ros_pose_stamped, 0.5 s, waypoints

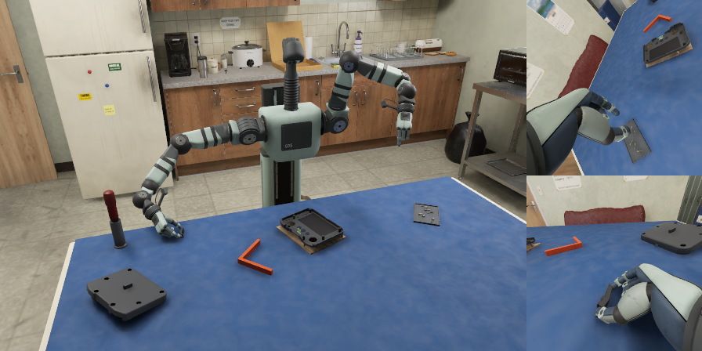R 384 -564 774, 13 78 -62, 98 -18 -2, 26, tips 12 12 104, 12 63 105, 5 37 53, -8 36 47. L 411 330 1038, -1 0 -100, -87 49 1, 13, tips 13 -21 104, 13 -58 105, 6 -37 62, -8 -34 55. Base. Camera 1662 -554 1615, -87 22 -44, 26 96 -3
right_pose: {position: {x: 0.3840, y: -0.5635, z: 0.7736}, orientation: {x: -0.693, y: -0.573, z: -0.330, w: 0.288}}
right_gripper: {position: 0.0261}
right_thumb: {thumb_x: 0.0121, thumb_y: 0.0115, thumb_z: 0.1045}
right_index: {index_x: 0.0123, index_y: 0.0631, index_z: 0.1054}
right_middle: {middle_x: 0.0055, middle_y: 0.0374, middle_z: 0.0530}
right_ring: {ring_x: -0.0082, ring_y: 0.0360, ring_z: 0.0470}
left_pose: {position: {x: 0.4112, y: 0.3300, z: 1.0385}, orientation: {x: 0.504, y: -0.864, z: -0.003, w: 0.004}}
left_gripper: {position: 0.0134}
left_thumb: {thumb_x: 0.0125, thumb_y: -0.0210, thumb_z: 0.1045}
left_index: {index_x: 0.0127, index_y: -0.0576, index_z: 0.1053}
left_middle: {middle_x: 0.0056, middle_y: -0.0365, middle_z: 0.0619}
left_ring: {ring_x: -0.0082, ring_y: -0.0336, ring_z: 0.0551}
base: {forward: 0.0000, left: 0.0000, turn_left: 0.000}

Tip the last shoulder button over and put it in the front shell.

right_pose: {position: {x: 0.3839, y: -0.5633, z: 0.7736}, orientation: {x: -0.693, y: -0.573, z: -0.330, w: 0.288}}
right_gripper: {position: 0.0348}
right_thumb: {thumb_x: 0.0121, thumb_y: 0.0044, thumb_z: 0.1045}
right_index: {index_x: 0.0122, index_y: 0.0723, index_z: 0.1054}
right_middle: {middle_x: 0.0055, middle_y: 0.0364, middle_z: 0.0560}
right_ring: {ring_x: -0.0082, ring_y: 0.0350, ring_z: 0.0490}
left_pose: {position: {x: 0.4115, y: 0.3300, z: 1.0384}, orientation: {x: 0.504, y: -0.864, z: -0.003, w: 0.005}}
left_gripper: {position: 0.0136}
left_thumb: {thumb_x: 0.0127, thumb_y: -0.0214, thumb_z: 0.1048}
left_index: {index_x: 0.0122, index_y: -0.0578, index_z: 0.1057}
left_middle: {middle_x: 0.0056, middle_y: -0.0365, middle_z: 0.0620}
left_ring: {ring_x: -0.0082, ring_y: -0.0336, ring_z: 0.0552}
